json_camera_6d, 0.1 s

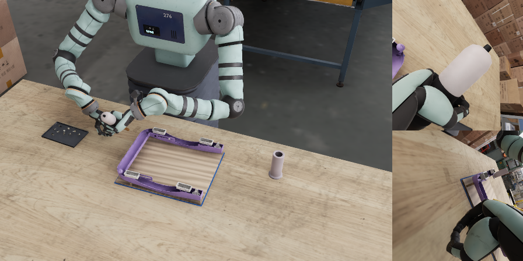R -335 24 1700, -7 90 43, 99 11 -7, 0, tips 15 34 90, 16 44 92, 5 38 52. L -321 -37 1529, -96 -18 21, 21 -97 12, 0, tips 13 -32 102, 17 -36 103, 3 -36 101. Base. Camera 1132, 1 -77 -64
{"right": {"position": [-0.335, 0.024, 1.700], "rotation": [0.114, -0.423, 0.899, 0.991, 0.112, -0.073], "gripper": 0.000, "thumb": [0.015, 0.034, 0.090], "index": [0.016, 0.044, 0.092], "middle": [0.005, 0.038, 0.052]}, "left": {"position": [-0.321, -0.037, 1.529], "rotation": [-0.187, -0.156, -0.970, 0.213, -0.970, 0.116], "gripper": 0.000, "thumb": [0.013, -0.032, 0.102], "index": [0.017, -0.036, 0.103], "middle": [0.003, -0.036, 0.101]}, "base": [0.000, 0.000, 0.000]}

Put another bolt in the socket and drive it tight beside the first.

{"right": {"position": [-0.320, 0.029, 1.705], "rotation": [0.182, -0.383, 0.906, 0.980, 0.148, -0.135], "gripper": 0.000, "thumb": [0.016, 0.045, 0.084], "index": [0.019, 0.032, 0.083], "middle": [0.005, 0.038, 0.053]}, "left": {"position": [-0.351, -0.006, 1.527], "rotation": [-0.210, -0.009, -0.978, 0.141, -0.990, -0.021], "gripper": 0.000, "thumb": [0.019, -0.048, 0.096], "index": [0.014, -0.015, 0.088], "middle": [0.004, -0.035, 0.101]}, "base": [0.000, 0.000, 0.000]}
